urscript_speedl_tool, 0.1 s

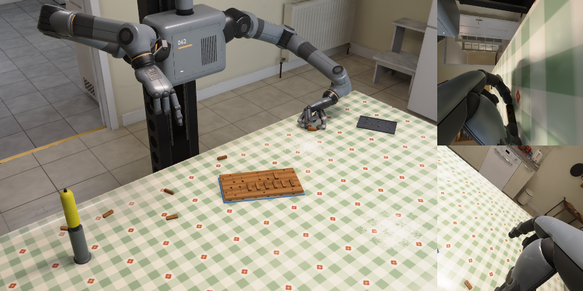R -158 604 1087, 0 100 0, 58 0 -81, 71, tips 17 -13 122, 29 105 124, 6 44 75, -13 40 67. L 358 944 1551, -12 69 -71, 99 13 -4, 18, tips 17 -23 107, 26 -71 109, 6 -45 65, -13 -42 58. Base. Camera 950, -1 55 84, 100 2 0

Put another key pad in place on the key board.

speedl(in_tool([0.000, 0.000, 0.000, 0.00, 0.00, 0.00]), a=5) # right
rq_move(67) # right
set_thumb([0.000, 0.000, 0.000]) # right
set_index([0.000, 0.000, 0.000]) # right
set_middle([0.000, 0.000, 0.000]) # right
set_ring([0.000, 0.000, 0.000]) # right
speedl(in_tool([0.008, 0.002, -0.008, 0.00, 0.00, 0.00]), a=5) # left
rq_move(247) # left
set_thumb([0.000, 0.009, 0.005]) # left
set_index([0.000, 0.000, 0.000]) # left
set_middle([0.000, 0.000, 0.000]) # left
set_ring([0.000, 0.000, 0.000]) # left
set_base([0.000, 0.000, 0.00])
